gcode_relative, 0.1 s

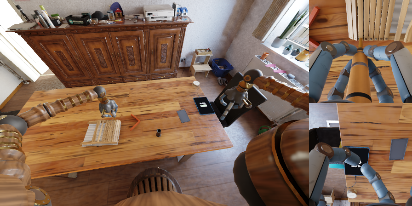R 517 -632 318, 1 -1 -100, 70 71 0, 9, tips 0 -15 163, 146 0 158, 0 14 163, -146 0 158. L 669 283 173, 0 0 -100, -63 78 0, 24, tips 0 22 178, 23 0 178, 0 -22 177, -21 1 177. Base. Camera 105 -15 991, 61 -9 -79, -14 -99 0

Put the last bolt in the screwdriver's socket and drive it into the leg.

T1 G91 G1 X0.4 Y0.1 Z-0.1 A0.0 B0.0 C0.0 S9.7
T2 G91 G1 X0.0 Y-0.7 Z5.6 A0.0 B0.0 C0.0 S9.7
